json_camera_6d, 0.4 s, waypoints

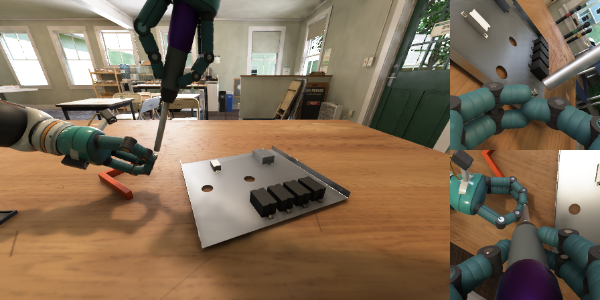R -83 -121 254, -31 90 32, 87 14 48, 19, tips 0 -18 145, 12 19 147, -12 17 146. L -134 24 311, 94 28 22, 32 -44 -84, 0, tips 0 5 129, 12 -3 130, -12 -3 130. Base. Head 0 24. Camera 235, 0 -91 -41
{"right": {"position": [-0.083, -0.121, 0.254], "rotation": [-0.386, -0.424, 0.819, 0.867, 0.136, 0.479], "gripper": 0.019, "thumb": [0.000, -0.018, 0.145], "index": [0.012, 0.019, 0.147], "middle": [-0.012, 0.017, 0.146]}, "left": {"position": [-0.134, 0.024, 0.311], "rotation": [0.141, -0.856, 0.498, 0.324, -0.435, -0.840], "gripper": 0.000, "thumb": [0.000, 0.005, 0.129], "index": [0.012, -0.003, 0.130], "middle": [-0.012, -0.003, 0.130]}, "base": [0.000, 0.000, 0.000], "head": [0.000, 0.420]}

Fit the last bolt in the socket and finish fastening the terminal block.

{"right": {"position": [-0.087, -0.116, 0.257], "rotation": [-0.385, -0.425, 0.819, 0.868, 0.135, 0.478], "gripper": 0.004, "thumb": [0.000, 0.012, 0.128], "index": [0.012, -0.007, 0.135], "middle": [-0.012, -0.008, 0.135]}, "left": {"position": [-0.134, 0.023, 0.311], "rotation": [0.141, -0.856, 0.497, 0.324, -0.435, -0.840], "gripper": 0.000, "thumb": [0.000, 0.002, 0.127], "index": [0.012, -0.001, 0.128], "middle": [-0.012, -0.001, 0.129]}, "base": [0.000, 0.000, 0.000], "head": [0.000, 0.422]}
